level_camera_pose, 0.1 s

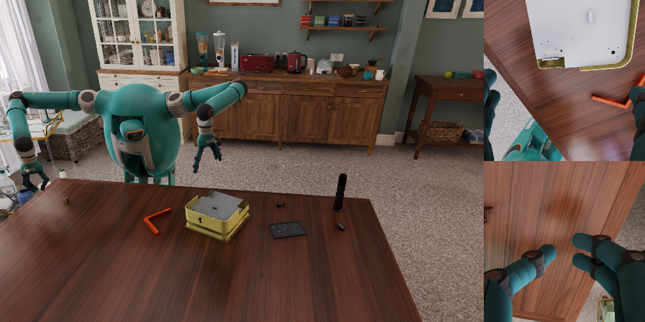R -981 832 1318, 0 100 0, -98 0 -20, 15, tips 0 -17 146, 12 16 147, -12 15 147. L -147 650 1244, 0 100 0, -59 0 -81, 126, tips 0 75 145, 12 -74 147, -12 -74 147. Base. Camera 922, 0 46 89, 100 -1 0
R255708580500600500402500480015t500500500i500500500m500500500 L463663561500600500441500419126t500500500i500500500m500500500 B500500500

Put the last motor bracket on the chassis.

R259708579500600500411500455016m500501500
